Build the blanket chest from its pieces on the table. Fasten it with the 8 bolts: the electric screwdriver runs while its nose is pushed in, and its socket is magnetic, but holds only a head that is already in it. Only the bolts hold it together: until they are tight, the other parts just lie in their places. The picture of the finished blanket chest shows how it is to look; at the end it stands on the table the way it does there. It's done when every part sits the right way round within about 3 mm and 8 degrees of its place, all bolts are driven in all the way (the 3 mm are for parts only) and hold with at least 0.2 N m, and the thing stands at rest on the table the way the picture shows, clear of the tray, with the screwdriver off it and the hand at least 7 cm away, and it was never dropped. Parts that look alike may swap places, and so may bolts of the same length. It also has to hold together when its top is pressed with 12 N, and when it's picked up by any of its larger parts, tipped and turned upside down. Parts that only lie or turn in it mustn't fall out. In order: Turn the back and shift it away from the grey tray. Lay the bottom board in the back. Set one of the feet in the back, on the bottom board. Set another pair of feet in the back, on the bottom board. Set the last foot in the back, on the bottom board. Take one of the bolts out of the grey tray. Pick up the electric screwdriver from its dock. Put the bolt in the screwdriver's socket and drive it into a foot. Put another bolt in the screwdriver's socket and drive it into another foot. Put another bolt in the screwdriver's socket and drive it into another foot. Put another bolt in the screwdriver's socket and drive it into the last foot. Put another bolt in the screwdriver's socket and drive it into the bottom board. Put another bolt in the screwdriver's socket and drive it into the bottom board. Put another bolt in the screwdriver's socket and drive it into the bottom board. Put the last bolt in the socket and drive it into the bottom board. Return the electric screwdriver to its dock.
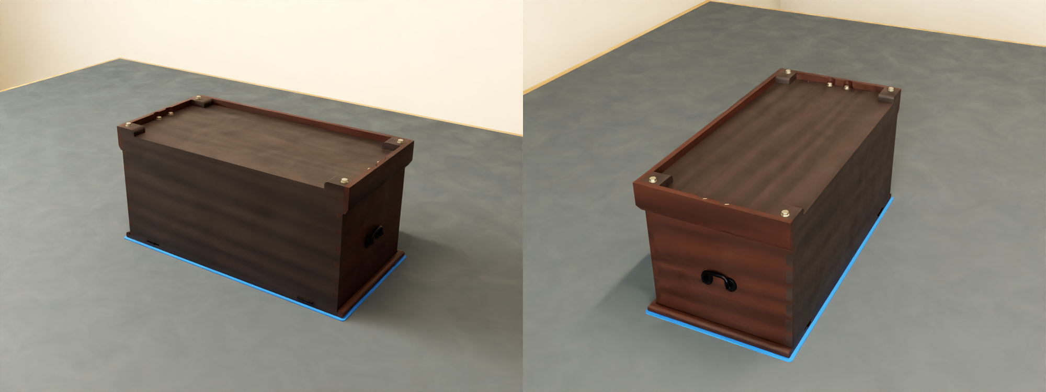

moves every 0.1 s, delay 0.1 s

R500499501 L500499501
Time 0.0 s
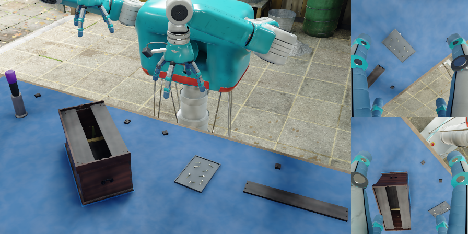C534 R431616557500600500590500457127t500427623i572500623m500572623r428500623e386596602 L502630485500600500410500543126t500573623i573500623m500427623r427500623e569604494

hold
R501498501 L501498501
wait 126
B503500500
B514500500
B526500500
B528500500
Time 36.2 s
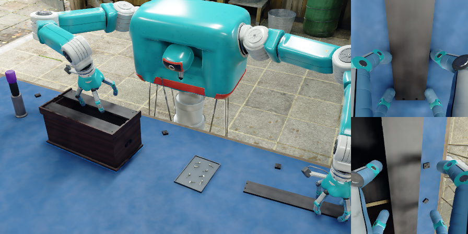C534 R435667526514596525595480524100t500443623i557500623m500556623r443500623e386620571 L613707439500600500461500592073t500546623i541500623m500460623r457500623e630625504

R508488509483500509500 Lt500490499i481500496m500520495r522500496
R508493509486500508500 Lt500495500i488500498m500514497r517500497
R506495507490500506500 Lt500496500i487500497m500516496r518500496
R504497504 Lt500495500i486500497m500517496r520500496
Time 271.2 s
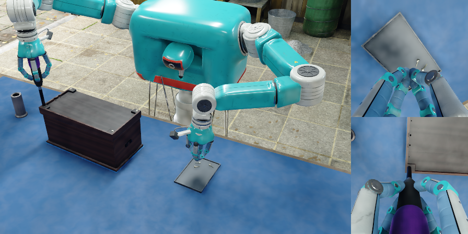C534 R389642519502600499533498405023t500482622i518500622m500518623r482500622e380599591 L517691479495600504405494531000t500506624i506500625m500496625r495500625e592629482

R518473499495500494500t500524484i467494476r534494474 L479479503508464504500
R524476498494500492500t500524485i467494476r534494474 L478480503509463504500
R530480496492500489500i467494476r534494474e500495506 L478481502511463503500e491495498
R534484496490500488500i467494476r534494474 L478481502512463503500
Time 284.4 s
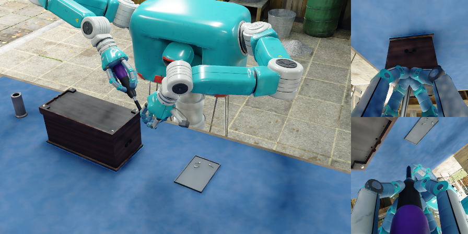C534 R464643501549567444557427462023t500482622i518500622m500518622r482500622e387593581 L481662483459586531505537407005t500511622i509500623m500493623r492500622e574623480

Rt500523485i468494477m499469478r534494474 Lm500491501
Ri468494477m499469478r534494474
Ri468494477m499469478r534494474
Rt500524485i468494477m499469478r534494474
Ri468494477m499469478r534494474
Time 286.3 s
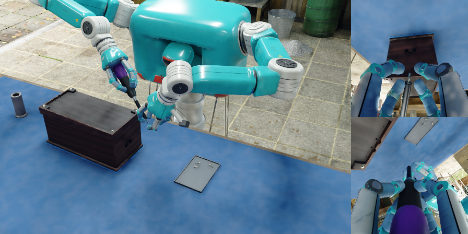C534 R464643502549567444557427462023t500482622i518500622m500518622r482500622e387593581 L481662483459586531505537407024t500519623i519500623m500482623r481500623e574623480

Ri468494477m499469478r534494474
Ri468494477m499469478r534494474
R500496502t500524485i468494477m499469478r534494474 L502498499
R498494504500500501500i468494477m499469478r534494474 L505498497
R496490505503500504500i468494477m499469478r534494474 L509499495498504501500
R495485505507500507500t500523485i468494477m499469478r534494474 L512500493495509502500
R496481503513500512500t500523486i468494477m499469478r534494474 L516502492491515504500
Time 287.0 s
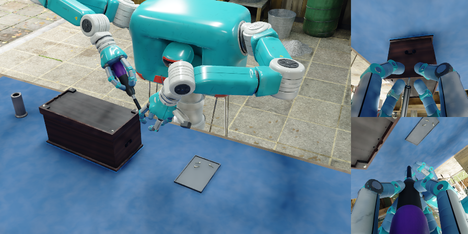C534 R463641503547569445558429461023t500482622i518500622m500518622r482500622e387592582 L483662481459586531502535407024t500519623i519500623m500482623r481500623e575623480

R497480501519499517500i468494477m499469478r534494474 L519505492488522505500
R500483496524498521500t500523485i468494477m499469478r534494474e540477470 L519507494485528506500
R503490492526498524500t500524485i468494477m499469478r534494474 L517509497483532506500
R504497492524498522500i468494477m499469478r534494474 L516510499483534506500
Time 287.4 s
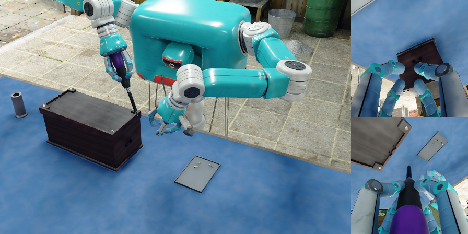C534 R461635503529590468573457446023t500482622i518500622m500518622r483500622e398584574 L490664478462588529470518406024t500519623i519500623m500482623r481500623e581625480

R504504493520498518500i468494477m499469478r534494474 L515511500484535505500
R503507495513499512500i468494477m499469478r534494474 L513511502484536505500
R502506497507500507500i468494477m499469478r534494474 L513510502484536505500
R501503500503500504500i468494477m499469478r534494474 L513510502485536504500
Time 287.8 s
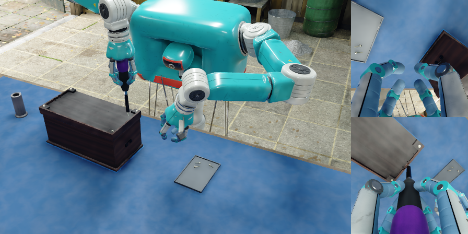C534 R462636500504600497581495441023t500482622i517500622m500518623r483500622e417583560 L497670477469592524426492433024t500519623i519500623m500482623r481500623e584627480

Ri468494477m499469478r534494474 L512510502486536504500e506501501
R500498501i468494477m499469478r534494474 L512511503487536504500
Ri468494477m499469478r534494474 L512510503487537503500
R500498501i468494477m499469478r534494474 L513510503488537502500
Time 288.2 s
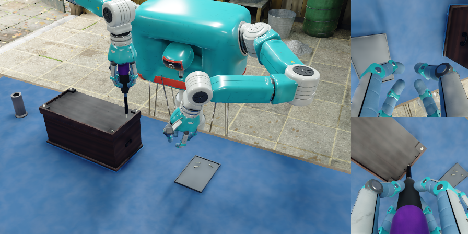C534 R462638500500600500581500441023t500482622i517500622m500518623r483500622e419583558 L502675478475595520404477485024t500519623i519500623m500482623r481500623e587629481

Ri468494477m499469478r534494474 L512510503488537502500
Ri468494477m499468478r534494474 L512511503489538502500
Ri468494477m499468478r534494474 L512511504490538501500
Ri468494477m499468478r534494474 L512511504490538501500
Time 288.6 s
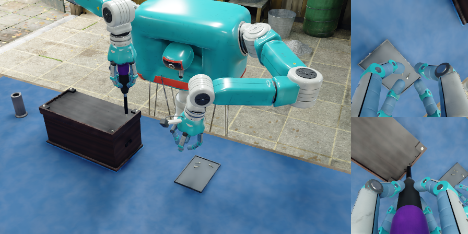C534 R462638500500600500581500441023t500482622i517500622m500518623r483500622e419583558 L508680478481597515413477543024t500519623i519500623m500481623r481500623e590631481

Ri468494477m499468477r534494474 L511511504491538500500
Ri468494477m499468477r534494474 L511511503491538499500
Ri468494477m499468477r534494474 L511510503492538499500
Ri468494477m499468477r534494474 L511510504493538499500
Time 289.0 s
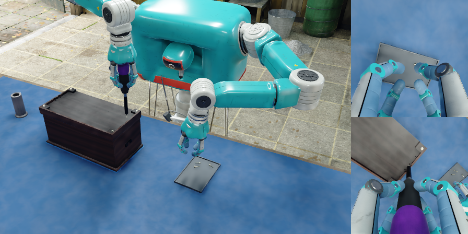C534 R462638500500600500581499441023t500482622i517500622m500518623r483500622e419583558 L513686480488599510451486586024t500519623i519500623m500481623r481500623e592632482

Ri468494477m499468477r534494474 L511511504494538499500
Ri468494477m499468477r534494474 L511512504494539498500
Ri468494477m499468477r534494474 L510512504494538497500
Ri468494477m499468477r534494474 L509510504496535497500e501498500
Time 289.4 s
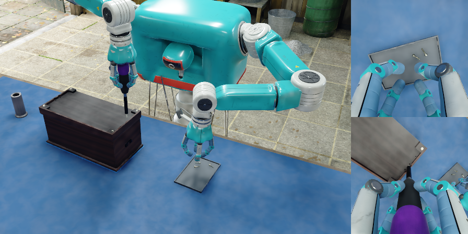C534 R462638500500600500581499441023t500482622i517500622m500518623r483500622e419583558 L519692481495600504515497599024t500519623i519500623m500481623r481500623e593634483

Ri468494477m499468477r534494474 L508508503497530497500
Ri468494477m499468477r534494474 L506505502498522498500
Ri468494477m499468477r534494474 L504503502499514499500
Ri468494477m499468477r534494474 L502501502499507499500
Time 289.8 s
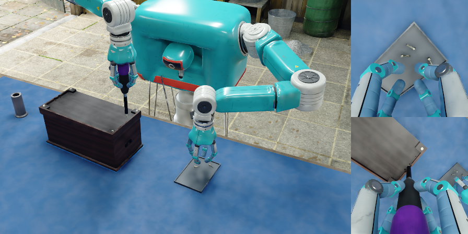C534 R462638500500600500581499441023t500482622i517500622m500518623r483500622e419583558 L521696482500600501550499587024t500519623i519500623m500481623r481500623e594634483

Ri468494477m499468477r534494474
Ri468494477m499468477r534494474
Ri468494477m499468477r534494474
Ri468494477m499468477r534494474
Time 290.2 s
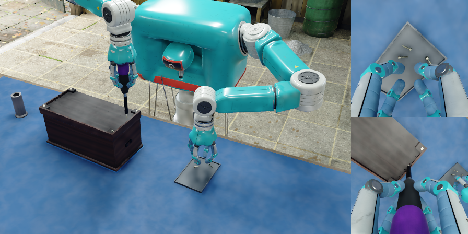C534 R462638500500600500581499441023t500482622i517500622m500518623r483500622e419583558 L522697482501600500555499583024t500519623i519500623m500481623r481500623e594634483

Ri468494477m499468477r534494474
Ri468494477m499468477r534494474
Ri468494477m499468477r534494474
Ri468494477m499468477r534494474
Ri468494477m499468477r534494474
Ri468494477m499468477r534494474
Ri468494477m499468477r534494474
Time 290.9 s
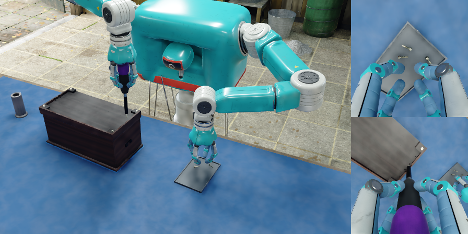C534 R462638500500600500581499441023t500482622i517500622m500518623r483500622e419583558 L522696482501600500555499583024t500519623i519500623m500481623r481500623e594634483

Ri468494477m499468477r534494474
Ri468494477m499468477r534494474
Ri468494477m499468477r534494474
Ri468494477m499468477r534494474
Ri468494477m499468477r534494474
Ri468494477m499468477r534494474
Ri468494477m499468477r534494474
Ri468494477m499468477r534494474
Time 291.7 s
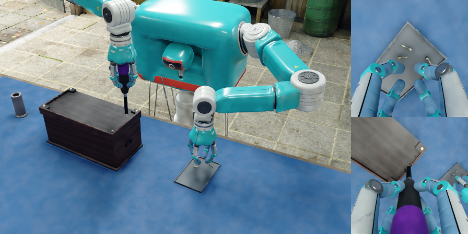C534 R462638500500600500581499441023t500482622i517500622m500518623r483500622e419583558 L522696482501600500555499583024t500519623i519500623m500481623r481500623e594634483

Ri468494477m499468477r534494474
Ri468494477m499468477r534494474
Ri468494478m499468477r534494474
Ri468494478m499468477r534494474
Ri468494478m499468477r534494474
Ri468494477m499468477r534494474
Ri468494478m499468477r534494474
Ri468494478m499468477r534494474
Ri468494478m499468477r534494474
Ri468494478m499468477r534494474
Ri468494478m499468477r534494474
Ri468494478m499468477r534494474
Ri468494478m499468477r534494474
Ri468494478m499468477r534494474
Ri468494478m499468477r534494474
Ri468494478m499468477r534494474
Ri468494478m499468477r534494474
Ri468494478m499468477r534494474
Ri468494478m499468477r534494474
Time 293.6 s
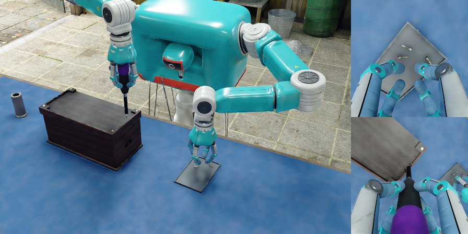C534 R462638500500600500581499441023t500482622i517500622m500518623r483500622e419583558 L522696482501600500555499583024t500519623i519500623m500481623r481500623e594634483

Ri468494478m499468477r534494474
Ri468494478m499468477r534494474
Ri468494478m499468477r534494474
Ri468494478m499468477r534494474
Ri468494478m499468477r534494474
Ri468494478m499468477r534494474
Ri468494478m499468477r534494474
Ri468494478m499468477r534494474
Ri468494478m499468477r534494474
Ri468494478m499468477r534494474
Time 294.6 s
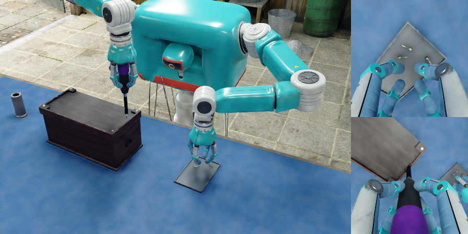C534 R462638500500600500581499441023t500482622i517500622m500518623r483500622e419583558 L522696482501600500555499583024t500519623i519500623m500481623r481500623e594634483

Ri468494478m499468477r534494474
Ri468494478m499468477r534494474
Ri468494478m499468477r534494474
Ri468494478m499468477r534494474
Ri468494478m499468477r534494474
Ri468494478m499468477r534494474
R501500501i468494478m499468477r534494474 L500503503500499500500
R502504500i468494478m499468477r534494474 L499509506500498501500
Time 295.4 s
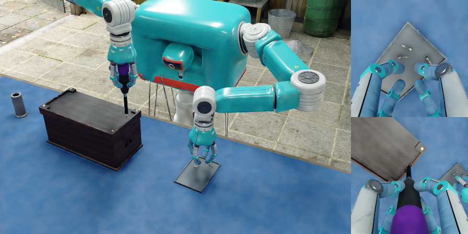C534 R462638500500600500581499441023t500482622i517500622m500518623r483500622e419583558 L522697482501600500555500584024t500519623i519500623m500481623r481500623e594634483

R503506500i468494478m499468477r534494474 L499514508500498501500
R502505501i468494478m499468477r534494474e501500499 L499518508
R501504502i468494478m499468477r534494474 L499516506500499500500
R500502502i468494478m499468477r534494474 L500510502
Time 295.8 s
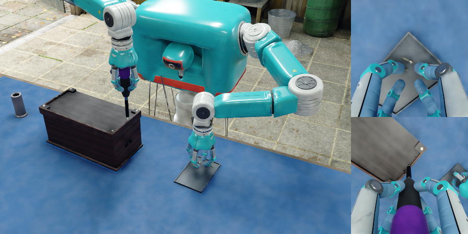C534 R463641500500600500581499441023t500482622i517500622m500518623r483500622e419584558 L521704485500600501553500585024t500519623i519500623m500481623r481500623e593637483

R500501501i468494478m499468477r534494474 L501505501
R500501501i468494478m499468477r534494474
R500502501i468494478m499468477r534494474
Rt500523486i468494478m499468477r534494474
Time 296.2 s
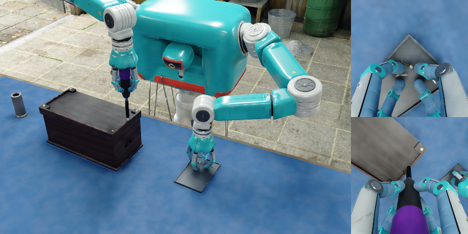C534 R463642500500600499581499441023t500482622i517500622m500518622r483500622e419584558 L521706485500600500553500585024t500519623i519500623m500481623r482500623e593639483

R500501500i468494478m499468477r534494474
Ri468494478m499468477r534494475
Rt500523485i468494478m499468477r534494474
Ri468494478m499468477r534494474
Ri468494478m499468477r534494474
Rt500523486i468494478m499468477r534494474
Ri468494478m499468477r534494474
Ri468494478m499468477r534494474
Ri468494478m499468477r534494474 Lr499500500
Ri469494478m499468477r534494474
Ri469494478m499468477r534494474
Ri469494478m499468477r534494474 Lm500499500
Ri469494478m499468476r534494474
Ri469494478m499468476r534494474
Ri469494478m499468476r534494474
Ri469494478m499468476r534494474
Ri469494478m499468477r534494474
Ri469494478m499468477r534494474
R500500501i469494478m499468477r534494474 Lt500495500i496500500m500504500r504500500
R500497501i469494478m499468477r534494474
R500495501i469494479m499468477r534494475 Lt500495500i496500500m500505500r505500500
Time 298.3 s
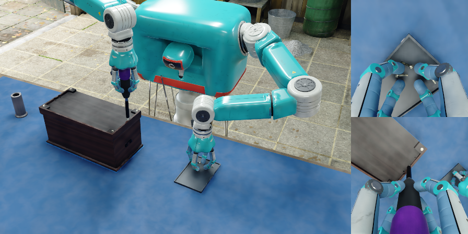C534 R463642500500600499581499441023t500482622i517500622m500518622r483500622e419584558 L521706485500600500553500585021t500517623i518500623m500482623r482500623e593639483

R500496500i469494478m499468476r534494474 Lt500495500i495500500m500505500r505500500
R500497500t500524485i469494478m499468477r534494474 Lt500495500m500505500r504500500
R500499501i469494478m499468477r534494474 Lt500495500i495500500m500505500r505500500
R500500501i469494478m499468477r534494474 Lt500495500i495500500m500505500r505500500
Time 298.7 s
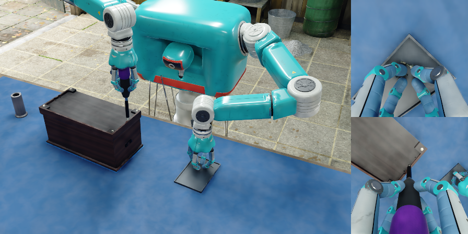C534 R462641500500600500581499441023t500482622i517500622m500518622r483500622e419584558 L521706485500600500553500585011t500511623i513500623m500487623r487500623e593639483

R500501501t500523485i469494478m499468476r534494474 Lt500495500i495500500m500505500r505500500
R500502501t500523486i469494479m499468477r534494475 Lt500495500i495500500m500505500r505500500
Ri469494479m499468477r534494475 Lt500495500i495500500m500505500r505500500
Ri469494479m499468477r534494475 Li494500500m500506500r506500500
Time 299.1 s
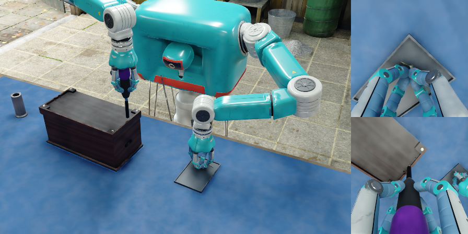C534 R462642500500600499581499441023t500482622i517500622m500518622r483500622e418585558 L521706485500600500553500585001t500506624i509500624m500492624r491500624e593639483

Ri469494478m498468477r534494474 Lt500494497i492500496m500508496r508500496
Ri469494478m498468477r534494474 Lt500487493i483500490m500517490r517500490
Ri469494479m498468477r534494475 L500500500t500485491i480500487m500519487r520500487
Ri469494479m498468477r534494475 L500494501t500481489i476500484m500523484r525500484
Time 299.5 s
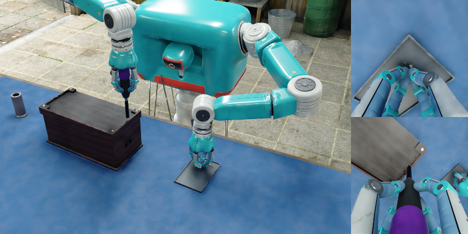C534 R462642500500600499581499441023t500482622i517500622m500518622r483500622e418585558 L521706485500600500553500585000t500505624i507500624m500495624r492500624e593639483

Ri469494479m498468477r534494475 L500490501
Ri469494479m498468477r534494474 L500488500t500482488
Ri469494479m498468477r534494474 L500481500t500482488
Ri469494479m498468477r534494475 L500476500r524500483
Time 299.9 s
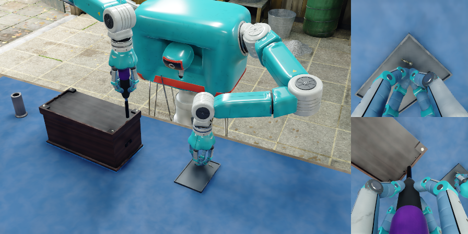C534 R462642500500600499581499441023t500482622i517500622m500518622r483500622e418585558 L521703485500600500553500585000t500505625i506500624m500495623r493500624e593638483

Ri469494479m498468477r534494475 L500479500
Ri469494479m498468477r534494475 L501486501
Rt500523485i469494479m498468477r534495474
Ri469494479m498468477r534495474
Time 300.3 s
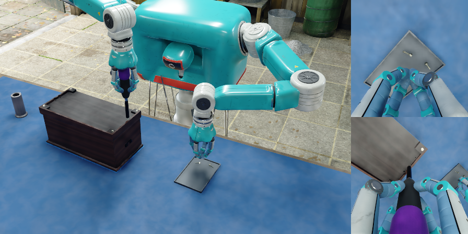C534 R462642500500600499581499441023t500482622i517500622m500518622r483500622e418585558 L521695485500600500553500585000t500505624i506500624m500495623r493500624e593633483

Ri469494479m498468477r534494475
Ri469494479m498468477r534494475
Rt500523486i469494479m498468477r534494474 L500498500
Ri469494479m498468477r534495474
Ri469494479m498468477r534495474
Ri469494479m498468477r534495475
Ri469494479m498468477r534495475
Ri469494479m498468477r534495474
Ri469494479m498468477r534495474
Ri469494479m498468477r534495474
Ri469494479m498468477r534495475
Ri469494479m498468477r534495475
Ri469494479m498468477r534495474
Ri469494479m498468477r534495474
Ri469494479m498468477r534495474
Ri469494479m498468477r534495475
Ri469494479m498468477r534495475
Ri469494479m498468477r534495474
Ri469494479m498468477r534495474
Ri469494479m498468477r534495474
Ri469494479m498468477r534495475
Ri469494479m498468477r534495475
Ri469494479m498468477r534495474
Ri469494479m498468477r534495474
Ri469494479m498468477r534495474
Ri469494479m498468477r534495475
Ri469494479m498468477r534495475
Ri469494479m498468477r534495474
Ri469494479m498468477r534495474
Ri469494479m498468477r534495474
Ri469494479m498468477r534495475
Ri469494479m498468477r534495475
Ri469494479m498468477r534495474
Ri469494479m498468477r534495474
Ri469494479m498468477r534495474
Ri469494479m498468477r534495474
Ri469494479m498468477r534495474
Ri469494479m498468477r534495474
